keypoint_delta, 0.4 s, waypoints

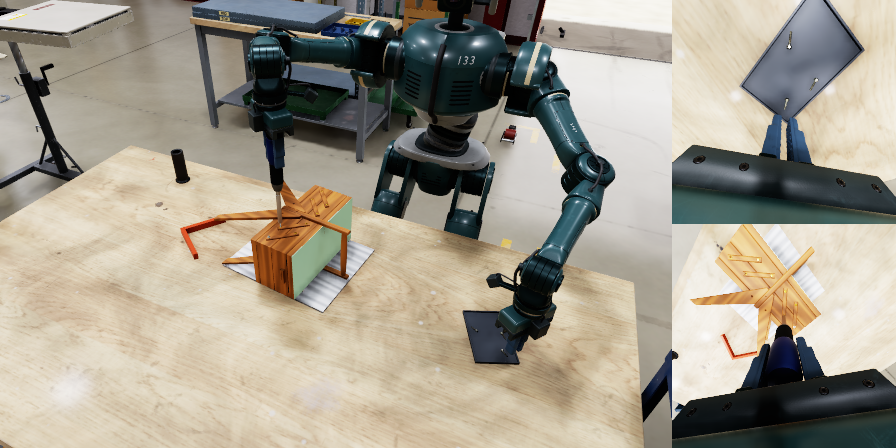R -127 509 892, 0 100 0, 50 0 -87, 35. L 390 811 630, 1 100 0, 89 -1 46, 9. Base. Camera 860, 1 61 79, 100 -1 0

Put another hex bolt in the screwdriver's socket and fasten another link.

R500501501519500470485500528 L500500500504500502496500498 B501500500
